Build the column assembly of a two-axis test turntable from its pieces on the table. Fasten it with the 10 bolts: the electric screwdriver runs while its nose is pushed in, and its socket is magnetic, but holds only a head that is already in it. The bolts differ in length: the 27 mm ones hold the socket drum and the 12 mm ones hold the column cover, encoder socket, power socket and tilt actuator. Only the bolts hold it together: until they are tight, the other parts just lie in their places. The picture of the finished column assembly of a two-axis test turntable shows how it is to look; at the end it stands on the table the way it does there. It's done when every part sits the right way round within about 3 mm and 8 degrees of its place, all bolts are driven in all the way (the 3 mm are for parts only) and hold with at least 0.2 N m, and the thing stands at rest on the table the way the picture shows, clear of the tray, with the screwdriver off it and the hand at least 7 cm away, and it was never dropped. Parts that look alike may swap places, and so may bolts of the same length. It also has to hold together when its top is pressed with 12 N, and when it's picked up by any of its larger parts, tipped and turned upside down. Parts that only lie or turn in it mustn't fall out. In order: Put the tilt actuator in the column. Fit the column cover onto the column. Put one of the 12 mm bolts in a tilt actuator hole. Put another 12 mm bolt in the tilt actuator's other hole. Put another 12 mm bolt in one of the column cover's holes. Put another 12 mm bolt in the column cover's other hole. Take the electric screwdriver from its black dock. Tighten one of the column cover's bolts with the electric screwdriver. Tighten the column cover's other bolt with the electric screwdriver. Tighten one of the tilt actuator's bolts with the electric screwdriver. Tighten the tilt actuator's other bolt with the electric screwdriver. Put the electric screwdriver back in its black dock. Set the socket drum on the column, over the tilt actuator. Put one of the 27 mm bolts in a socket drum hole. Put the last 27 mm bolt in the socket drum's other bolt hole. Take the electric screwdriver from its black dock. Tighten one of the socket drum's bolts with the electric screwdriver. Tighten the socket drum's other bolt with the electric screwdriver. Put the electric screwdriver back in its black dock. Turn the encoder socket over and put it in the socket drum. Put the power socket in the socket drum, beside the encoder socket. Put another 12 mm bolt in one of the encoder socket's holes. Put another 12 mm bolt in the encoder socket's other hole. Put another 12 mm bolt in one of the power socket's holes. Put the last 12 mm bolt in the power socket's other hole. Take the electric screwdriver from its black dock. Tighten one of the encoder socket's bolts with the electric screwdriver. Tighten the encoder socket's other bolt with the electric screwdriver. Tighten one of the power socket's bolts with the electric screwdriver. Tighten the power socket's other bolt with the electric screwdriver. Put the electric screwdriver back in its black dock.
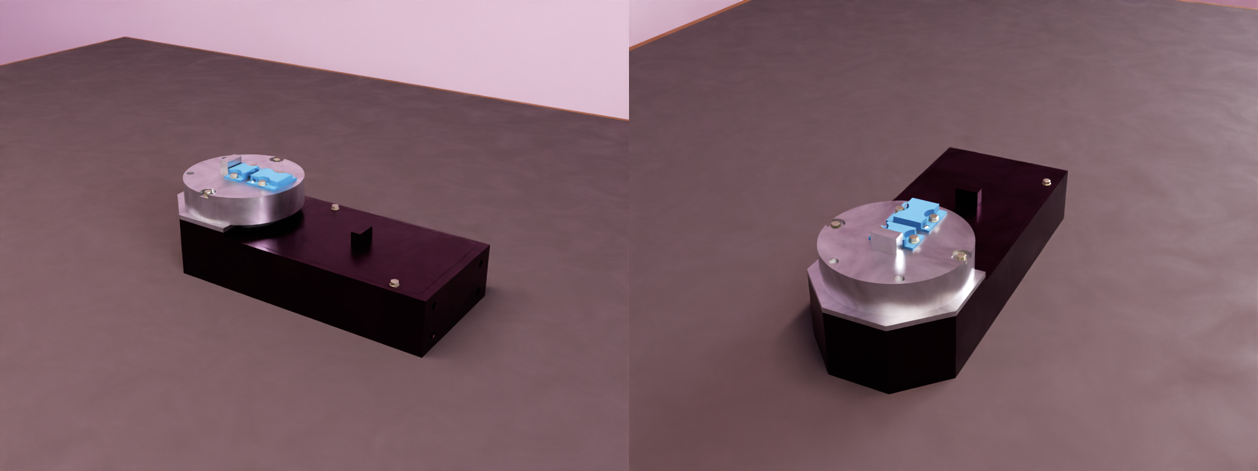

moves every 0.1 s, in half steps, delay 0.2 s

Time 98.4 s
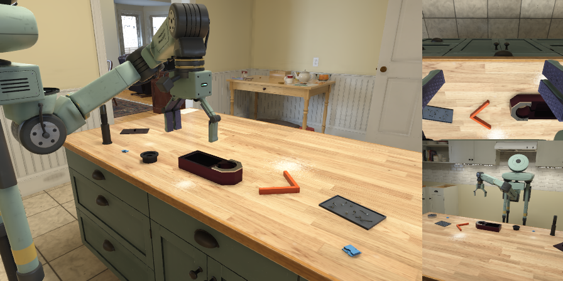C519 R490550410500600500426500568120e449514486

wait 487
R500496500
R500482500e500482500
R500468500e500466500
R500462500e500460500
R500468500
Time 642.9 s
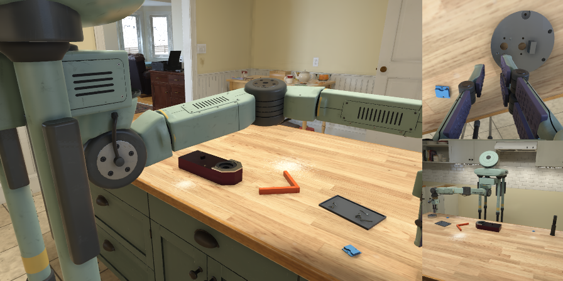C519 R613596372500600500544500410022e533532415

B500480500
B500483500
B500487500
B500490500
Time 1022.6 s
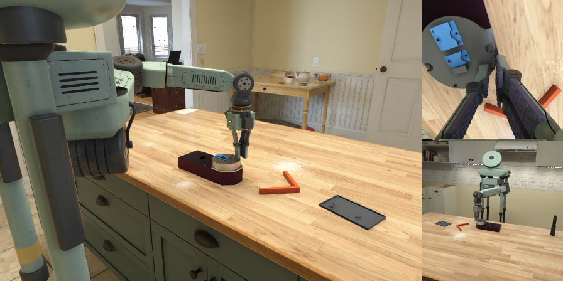C519 R526591488500600500586500550012e438521465

R500500500501502502500
R498498504509508505500
R495496509517516509500
R493496511520520510500
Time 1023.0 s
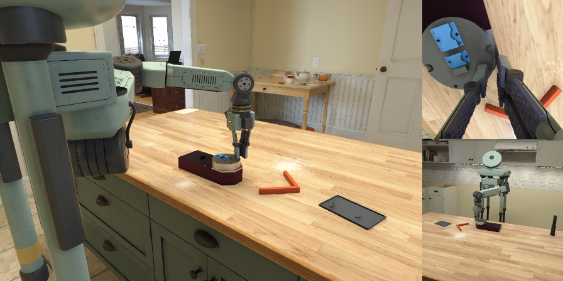C519 R525591489498600502588500548012e439520465

R495498509523518510500
R498498504527512512500e512496499
R500498497532504515500e520502502
R503500495535500516500e527510505
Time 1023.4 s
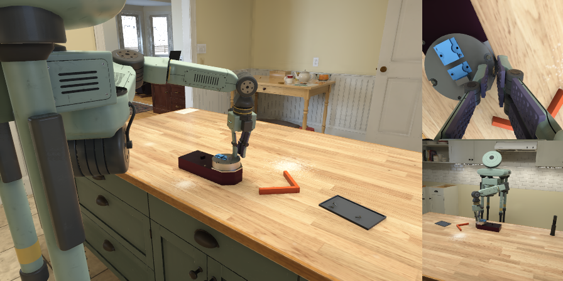C519 R524591490493598517593500538012e440517464

R503498495537500514500e532502502
R503500495537500514500
R502498496537500514500
R502500496537500514500
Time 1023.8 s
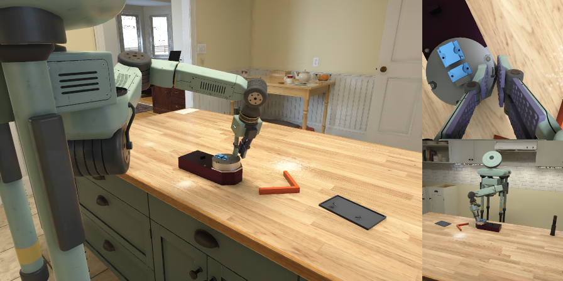C519 R525590489484590541593500537012e445518465

R502502496537500514500
R503502495535500516500
R502502493535500516500
R502502493535500516500
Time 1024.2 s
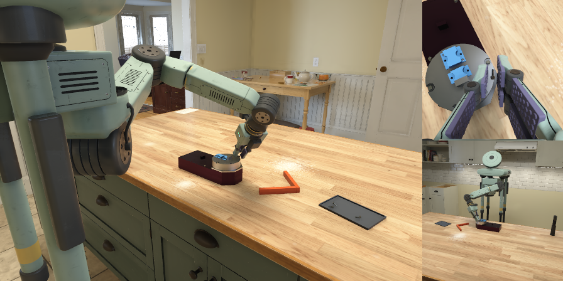C519 R525591489475573563593500537012e455514463

R502502496534500514500
R502504496537500514500
R502504496537500514500
R501504494537500514500
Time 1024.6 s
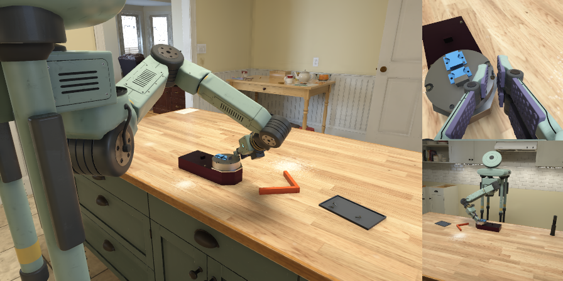C519 R525591487468549581593500537012e471515461

R501504494534498514500
R502506496527500512500e553518484
R502504499520500510500e544504481
R500500500512500506500
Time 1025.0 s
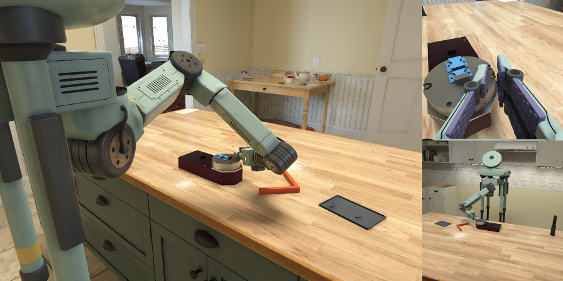C519 R526592486464527589593500538012e480519459

hold
hold
hold
hold
hold
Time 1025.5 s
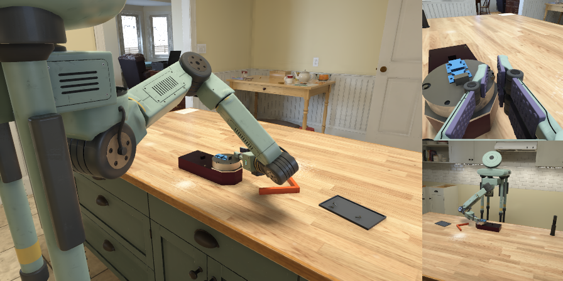C519 R526592486463519591593500537012e486520456

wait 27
R500502500
R502506499500502500500
R502506499500504500500
hold
hold
hold
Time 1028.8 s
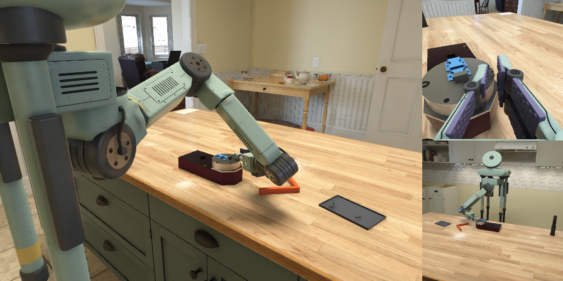C519 R526593486465519592593500536012e486520456

R500502500500500500488
hold
hold
hold
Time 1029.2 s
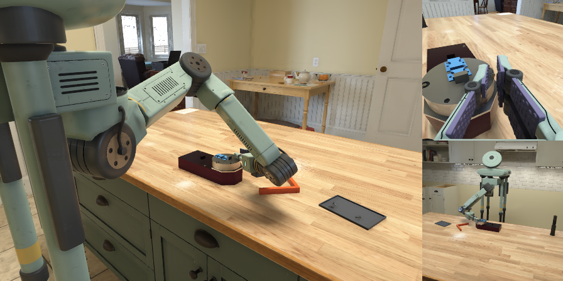C519 R526593486465519592593500536008e486520456

hold
hold
hold
hold
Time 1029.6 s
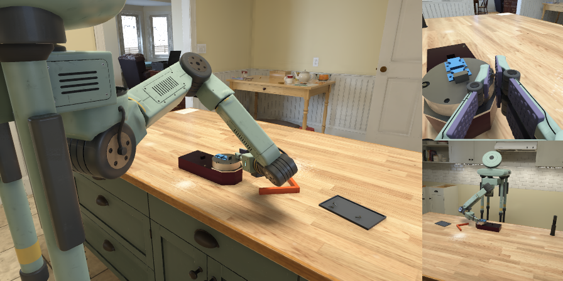C519 R526593486465519592593500536006e486520456

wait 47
R500500500
R500488500
R500474500499500498500
R497468500489504496500
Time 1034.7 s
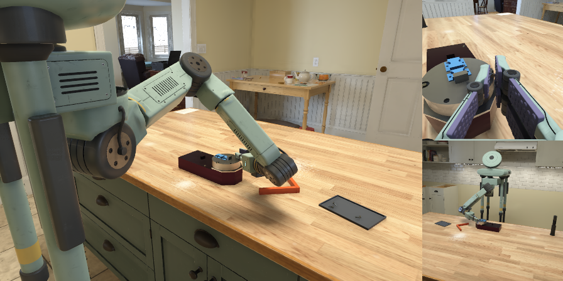C519 R526593486465519592593500536006e486520456

R493470498478510492500
R490478500464518490500e407454517
R488484504454524487500e370468526
R487488506447528488500e344498534
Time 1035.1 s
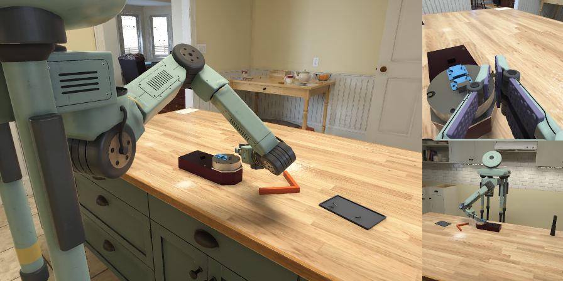C519 R526587486469527591595500532006e480513456

R488488507443530489500e334532534
R489488509440530491500e343554527
R489490511441530496500
R490492513440530499500
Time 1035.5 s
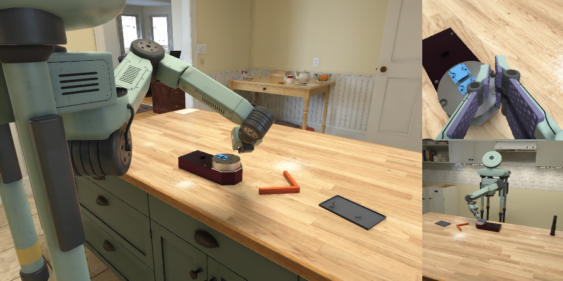C519 R523584487491565575599501511006e442515464

R491492512439530500500e430534499
R496494511441530503500
R497496510445534508500
R496498508450540511500
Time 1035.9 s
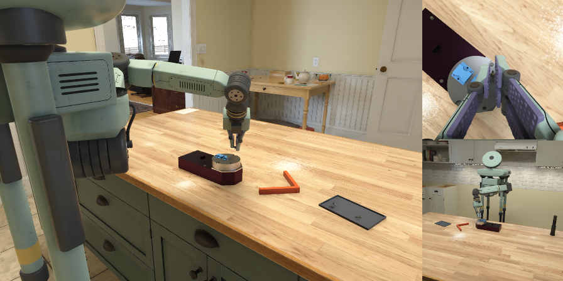C519 R521582489504591541599501489006e427522464

R497500505457548513500e523516510
R500500503470556514500
R500500500483560511500
R500502497492564506500
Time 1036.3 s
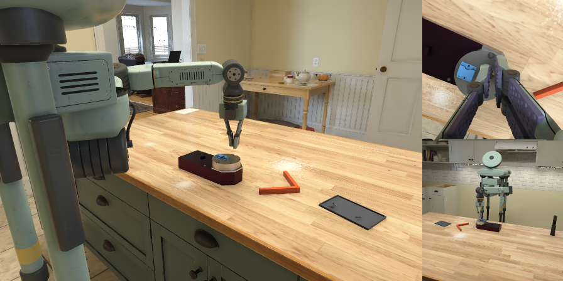C519 R520581490504599510593500463006e429526465

R500500497497566502500
R499500496498566501500
R498500494501566502500
R498500494500568500500
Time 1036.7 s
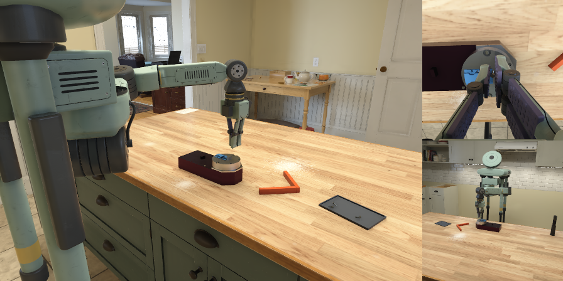C519 R520581490500600500563500422006e433528467

R496500495500566500500
R496500495500566500500
R498500494500568500500
R498500494500566500500
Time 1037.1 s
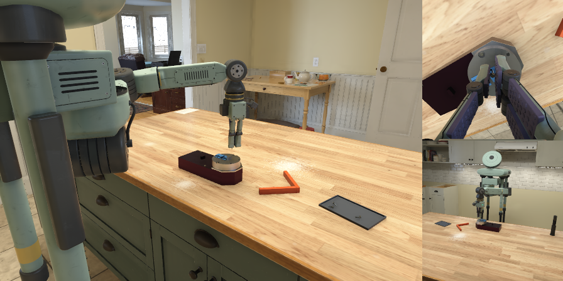C519 R520581489500600500525500403006e432529467

R496500495500566500500
R495500494500566500500
R495500494498566501500
R495500494500568500500
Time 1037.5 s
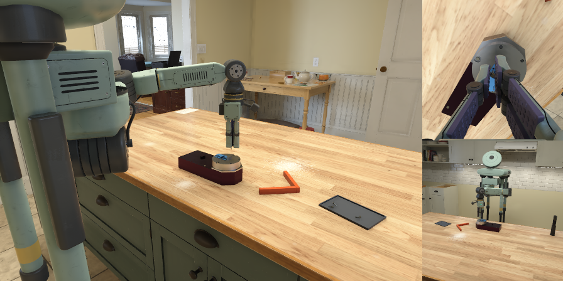C519 R519581488500600500471501404006e431531467

R495500497500568500500
R493502495500566500500
R493502495500566500500
R493500495500566500500
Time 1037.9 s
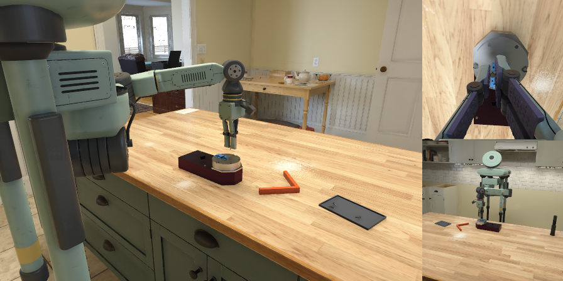C519 R518581487500600500434500425006e430532467

R493498495500566500500e497514500
R493500495500568500500
R495500497500566500500
R493498498501568502500
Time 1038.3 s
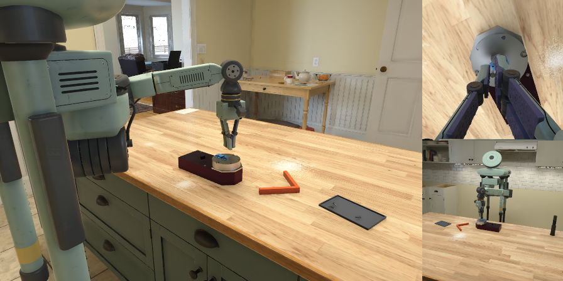C519 R517581486500600500406501465006e429534467

R492500496501566502500
R492502496500566500500e489484496
R490502497498566501500e486476496
R488502497498566501500
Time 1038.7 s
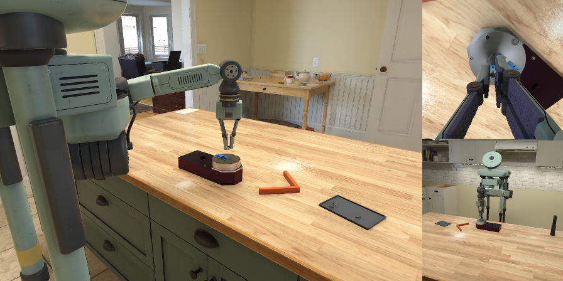C519 R515581485500600501401500513006e428536467

R489504496500566500500
R488506494500566500500
R488504494500562500500
R488508494500554500500
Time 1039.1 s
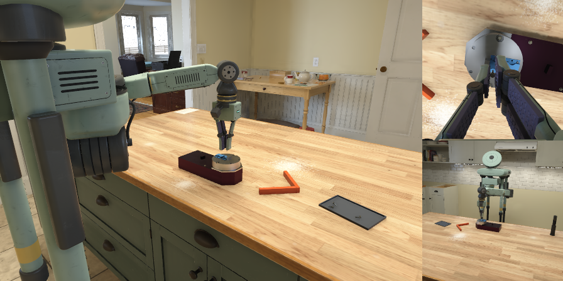C519 R513582484500600500422500562006e425535466

R490514497500546500500
R492516499500532500500
R494516499500518500500
R499514498500508500500
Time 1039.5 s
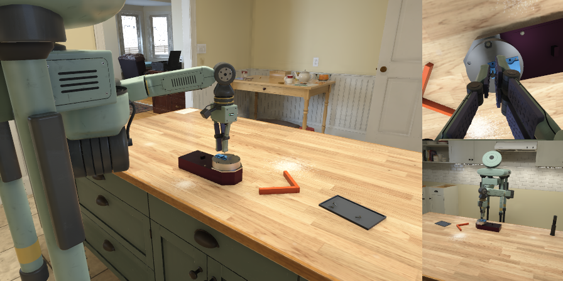C519 R510584483500600500450500587006e422537466

R503512500
hold
R500502500500500500500
hold
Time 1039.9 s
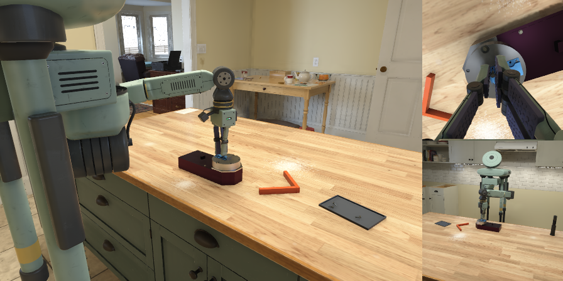C519 R510587483500600500455500589006e422538466

hold
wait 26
R500502500
R500504500
R499506498
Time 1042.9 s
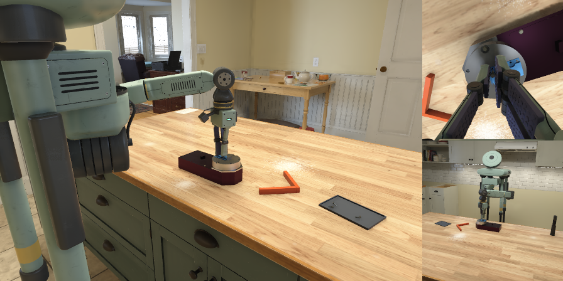C519 R510587483500600500455500589006e422538466

R499506498
hold
R500504500
R500506500
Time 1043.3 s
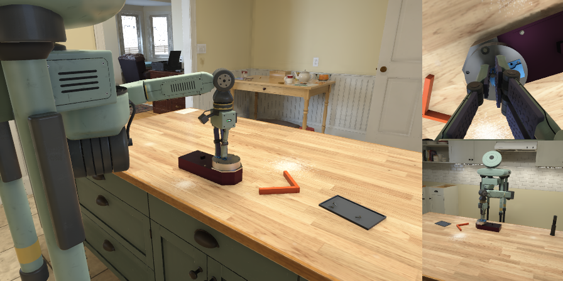C519 R510588483500600500455500589006e422539466

R500506500
hold
hold
hold
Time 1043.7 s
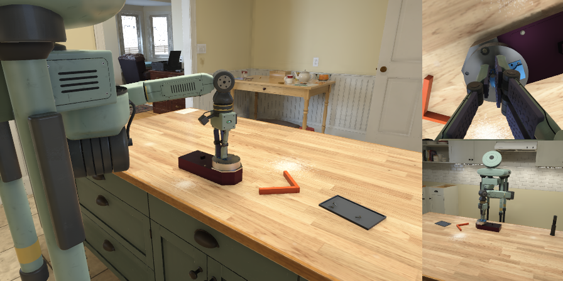C519 R510589483500600500455500589006e422539466

hold
hold
hold
hold
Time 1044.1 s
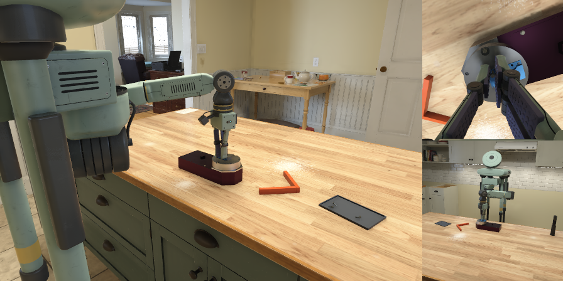C519 R510589483500600500455500589006e422539466

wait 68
R498502501
hold
R497502500
R499502498
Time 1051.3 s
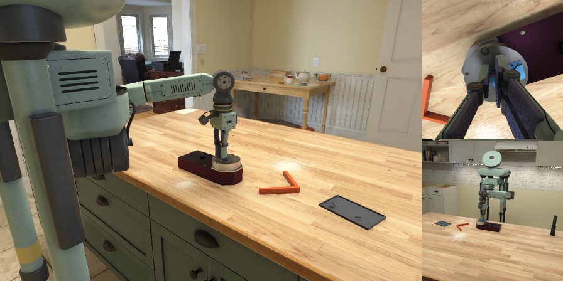C519 R510589483500600500455500589006e422539466

hold
hold
R499502498
hold
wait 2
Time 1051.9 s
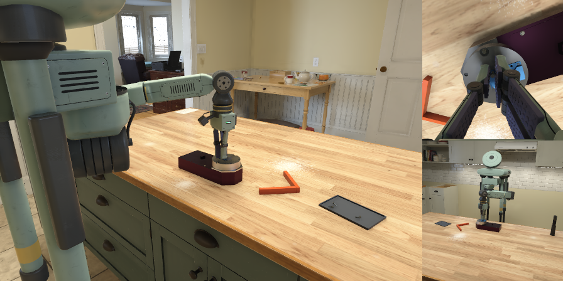C519 R510590483500600501455500589006e421540465

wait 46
R499500498498500501514
R499500498498500501509
hold
hold
hold
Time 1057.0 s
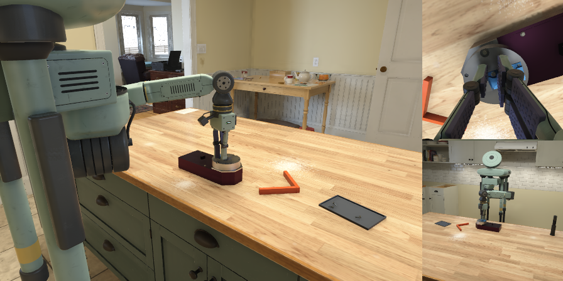C519 R510590483500600500455500589016e422540466

R501496502
R503490500
R504482499
R506476498500498500525
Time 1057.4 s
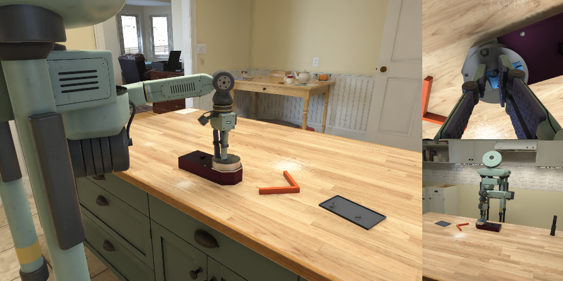C519 R510589483500600500455500589015e422539466

R515474490500488500500
R531474478500474500500
R551472465500460500500
R564472455500450500500
